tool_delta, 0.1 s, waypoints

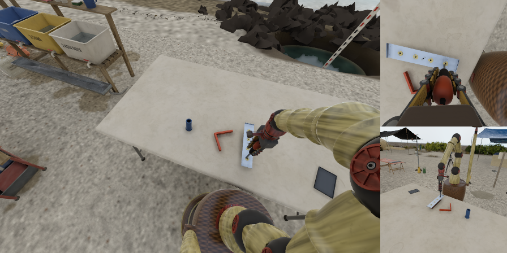R 335 705 299, 0 100 2, 0 2 -100, 31. Base. Camera 874, 0 85 53, 100 0 0

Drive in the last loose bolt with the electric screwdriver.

R501493497495499500484 B500499500
